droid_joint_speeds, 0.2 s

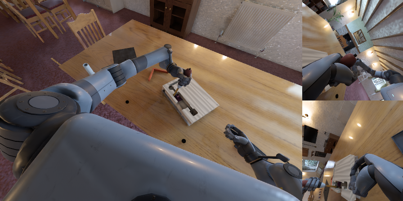R joints -49 52 10 124 131 -29 27, 361 -286 121, 35 94 1, 77 -29 -56, 0, tips 18 39 107, 24 50 109, 6 43 72, -13 41 64. L joints 52 23 -45 55 145 -98 6, 465 -25 231, -95 -25 17, -23 96 12, 0, tips 38 -59 105, 24 -37 70, 6 -36 69, -13 -33 63. Torso joints 674. Base. Head 21 62. Camera 111 23 649, 43 17 -88, 36 -93 0

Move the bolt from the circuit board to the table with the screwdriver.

[0.00, 0.00, 0.00, 0.00, 0.00, 0.00, 0.00, 1.00, 0.000, 0.000, 0.000, 0.000, 0.000, 0.000, 0.000, 0.000, 0.000, 0.000, 0.000, 0.000, -0.09, 0.10, 0.04, 0.27, -0.02, 0.09, -0.14, 1.00, 0.000, 0.000, 0.000, 0.000, 0.000, 0.000, 0.000, 0.000, 0.005, 0.000, 0.000, 0.000, 0.000, 0.000, 0.000, 0.00, 0.00, 0.00]
